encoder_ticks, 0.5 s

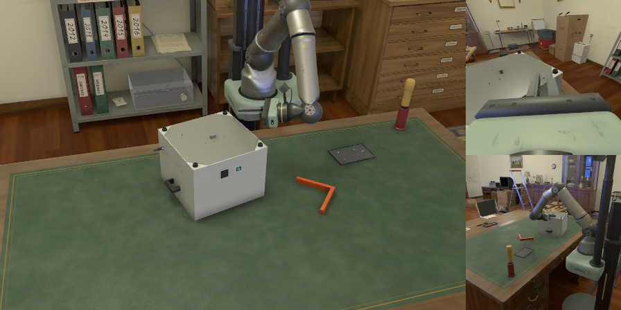R joints -6 37 -9 103 -63 95 -40, 462 -208 219, -43 -89 -14, -90 43 4, 13. Torso joints 431. Base. Camera 1849 -665 1065, -78 24 -57, 28 96 2
1982,2471,1948,3225,1332,3131,1591,13,431,0,0,2048

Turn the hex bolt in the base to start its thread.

1964,2469,1938,3216,1343,3139,1582,13,431,0,0,2048
